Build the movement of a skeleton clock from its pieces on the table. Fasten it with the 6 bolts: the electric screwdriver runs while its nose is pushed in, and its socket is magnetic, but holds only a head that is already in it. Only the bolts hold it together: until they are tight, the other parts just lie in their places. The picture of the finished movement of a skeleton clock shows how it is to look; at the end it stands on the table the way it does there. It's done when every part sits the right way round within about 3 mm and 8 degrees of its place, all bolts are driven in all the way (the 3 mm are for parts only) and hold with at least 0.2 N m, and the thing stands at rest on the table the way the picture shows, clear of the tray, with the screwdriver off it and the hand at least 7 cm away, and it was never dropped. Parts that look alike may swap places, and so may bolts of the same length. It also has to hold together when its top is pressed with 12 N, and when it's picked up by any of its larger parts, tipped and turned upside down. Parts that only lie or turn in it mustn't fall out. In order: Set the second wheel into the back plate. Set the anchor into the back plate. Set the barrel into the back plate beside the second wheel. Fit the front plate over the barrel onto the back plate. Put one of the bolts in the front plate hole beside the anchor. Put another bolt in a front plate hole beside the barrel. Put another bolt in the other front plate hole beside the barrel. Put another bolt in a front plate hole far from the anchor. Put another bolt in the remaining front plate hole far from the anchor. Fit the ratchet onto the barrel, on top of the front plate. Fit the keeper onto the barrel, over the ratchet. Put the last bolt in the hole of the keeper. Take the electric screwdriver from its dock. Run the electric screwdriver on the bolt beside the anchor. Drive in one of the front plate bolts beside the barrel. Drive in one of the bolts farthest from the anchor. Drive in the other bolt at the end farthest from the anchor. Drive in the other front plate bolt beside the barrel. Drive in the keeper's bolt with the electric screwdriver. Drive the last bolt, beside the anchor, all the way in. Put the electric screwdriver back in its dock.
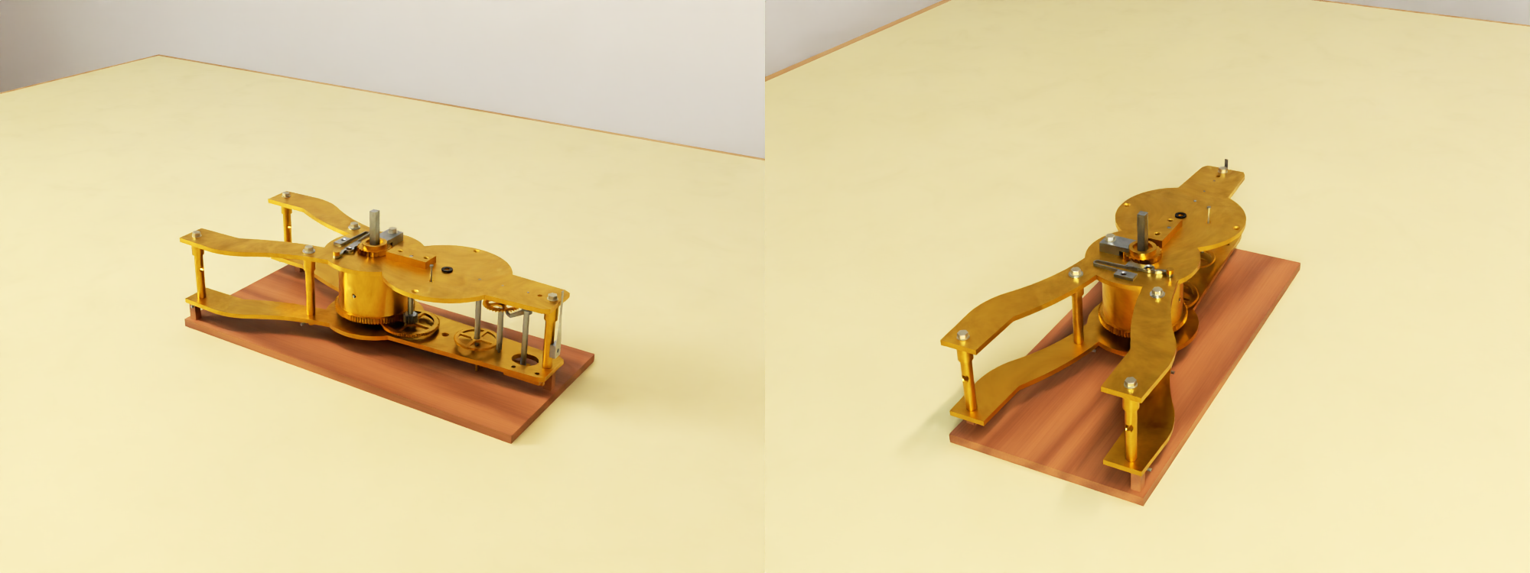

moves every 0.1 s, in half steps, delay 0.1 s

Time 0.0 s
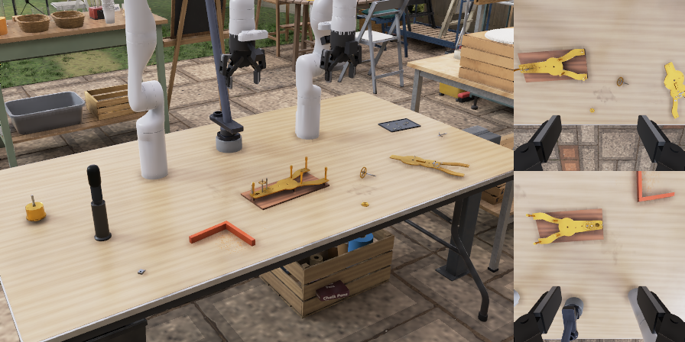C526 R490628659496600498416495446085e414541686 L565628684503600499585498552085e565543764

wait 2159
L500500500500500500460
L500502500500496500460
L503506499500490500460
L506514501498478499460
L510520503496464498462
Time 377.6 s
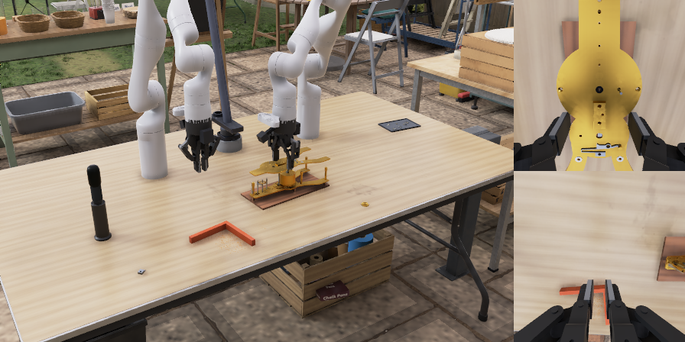C526 R454678627504600502580495559014e429545678 L520689663500600503442497582068e561568713

L500510500
L500514500
L499514502
L499512502
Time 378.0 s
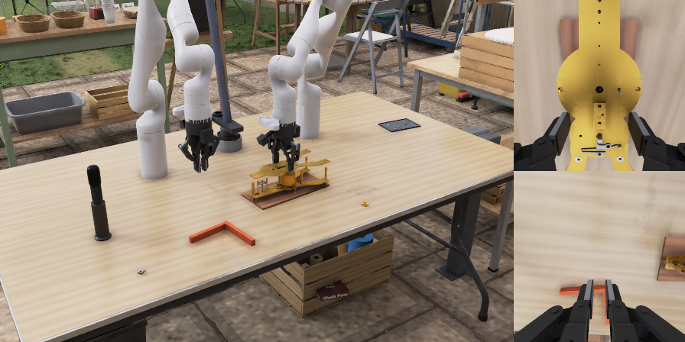C526 R454678627504600502580495559014e429545678 L520692663500600504442497582068e560569711

L500510500
L501508498
L500504500
L499502502
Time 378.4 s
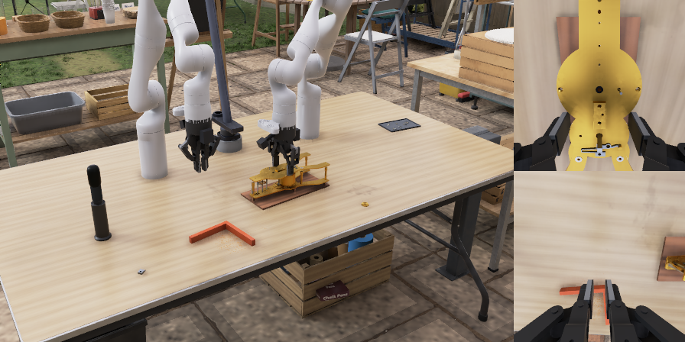C526 R454678627504600502580495559014e429545678 L520695663500600504442497582068e560570710

hold
L501500498
L501500498
hold
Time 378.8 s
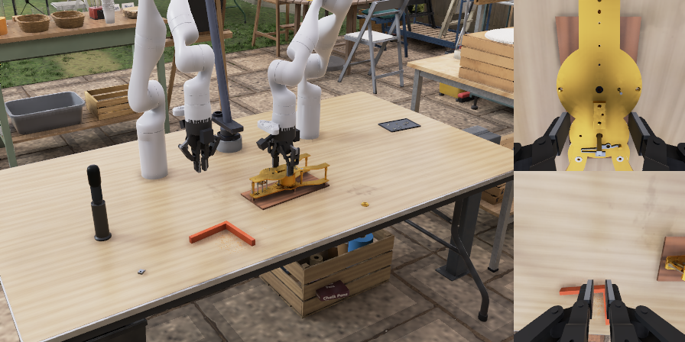C526 R454678627504600502580495559014e429545678 L520695663500600504442497582068e560571710

hold
L500498500
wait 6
L499498502
L499500502
hold
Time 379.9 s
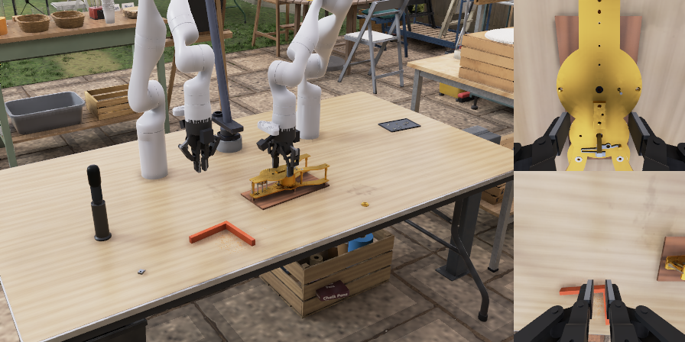C526 R454678627504600502580495559014e429545678 L519696663500600503442497582068e560571710

L502500501
L502502501
hold
L502502501
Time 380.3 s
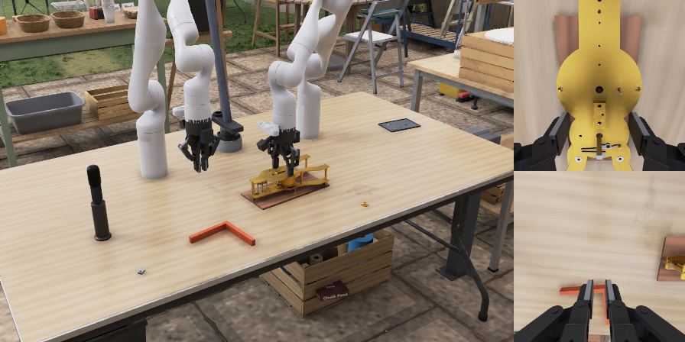C526 R454678627504600502580495559014e429545678 L519696663499600503442497582068e560571710

hold
L502502501
hold
hold
hold
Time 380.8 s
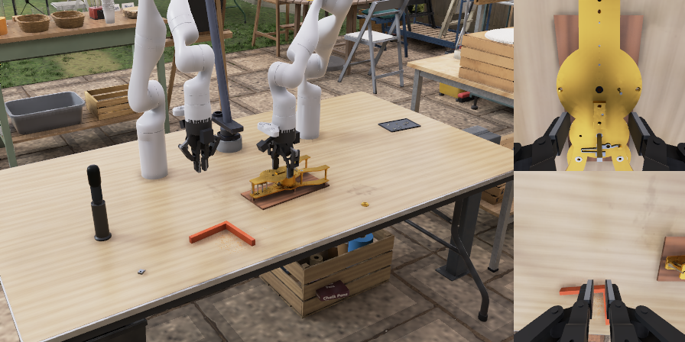C526 R454678627504600502580495559014e429545678 L519697663500600503442497582068e560571709

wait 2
L503498499
hold
L502500501500498500514
L502500501500498500512
hold
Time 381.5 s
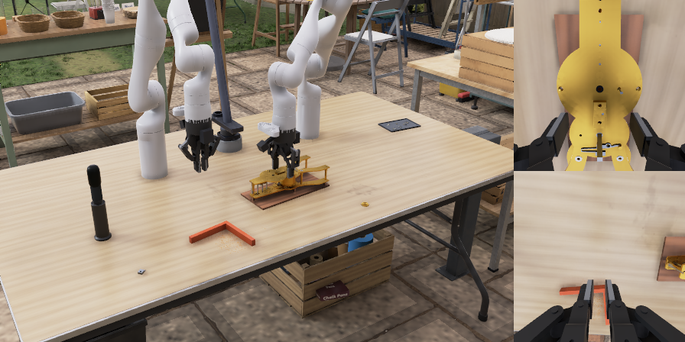C526 R454678627504600502580495559014e429545678 L520697663500600503442497581082e560571710

hold
hold
hold
hold
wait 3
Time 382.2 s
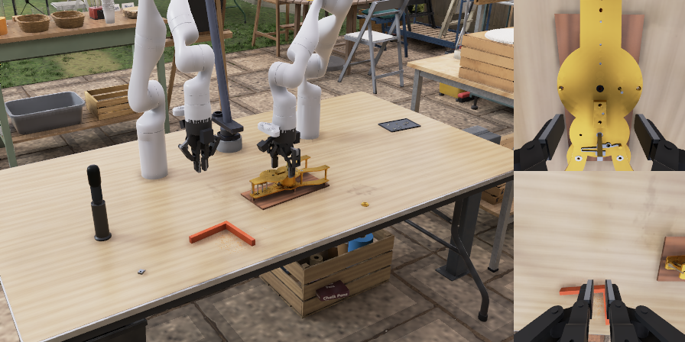C526 R454678627504600502580495559014e429545678 L520697663500600504442497581080e560571709

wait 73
L501496498
L501490498e510500503
L503478499
L504466502
L505458507500498500460
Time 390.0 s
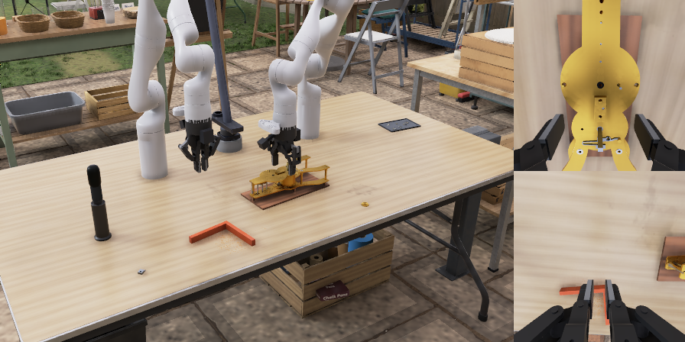C526 R454678627504600502580495559014e429545678 L520694663500600504442497581080e561571710

L516460517500496500460
L536472530500490500460
L554482544500486500460
L567494558500482500471
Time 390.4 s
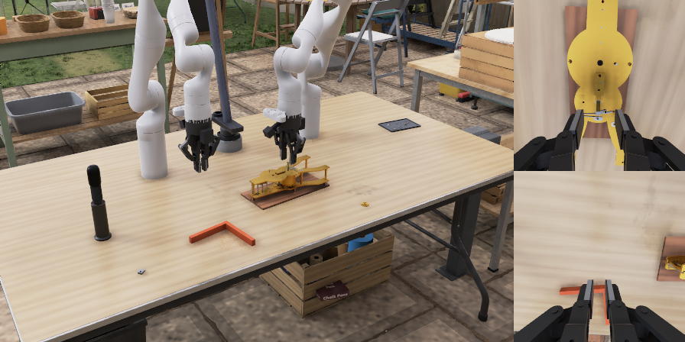C526 R454678627504600502580495559014e429545678 L527686670500600503436497577040e565563720

L576500567500480500500
L580506571502478501500
L581502569502478501500
L584502569501478498500
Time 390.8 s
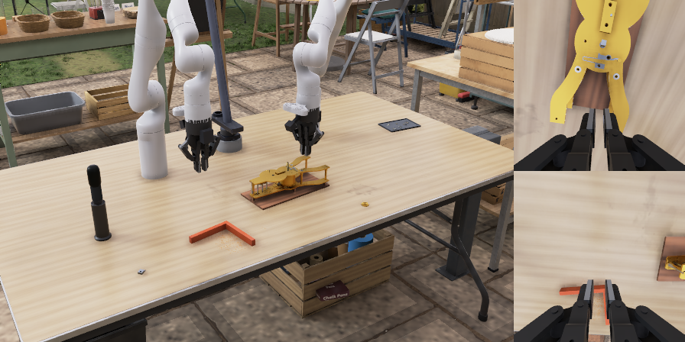C526 R454678627504600502580495559014e429545678 L543686684499600503425497566009e572555734

L586504569500478500500
L584508573500478500500
L583508575500478500500
L580508576502478501500
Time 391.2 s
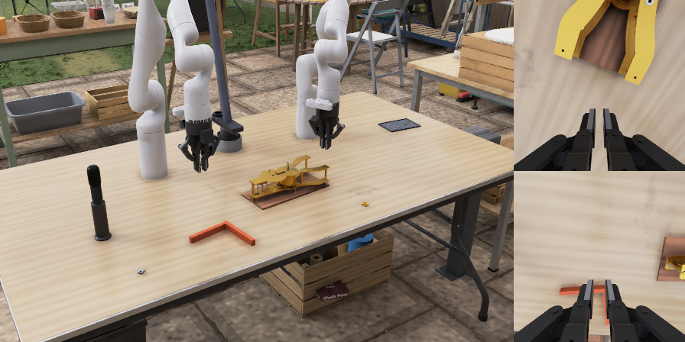C526 R454678627504600502580495559014e429545678 L561688700499600503415498553009e576550748

L582510577502478501500
L576510578500478500500
L571508580501478498500
L569506579501478498500
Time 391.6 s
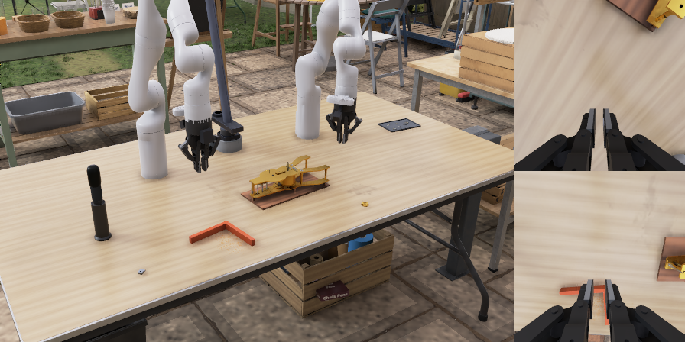C526 R454678627504600502580495559014e429545678 L575690715498600503409497540009e578548757

L570508577500478500500
L573508576500478500500
L574508579501478498500
L574506584501478498500e515500549
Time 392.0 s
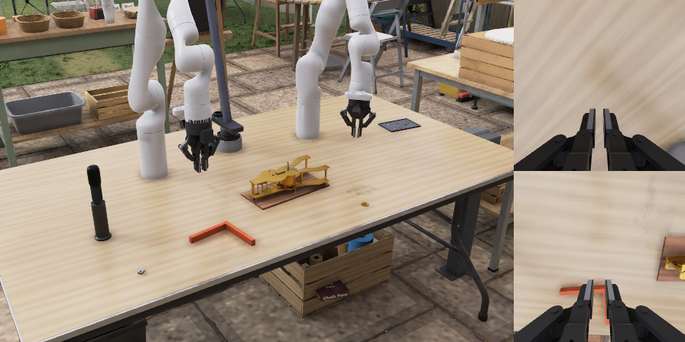C526 R454678627504600502580495559014e429545678 L590691731498600502403498525009e580546768

L572506587502478501500
L570506586502478501500
L572506587501478498500
L573506585501476498500
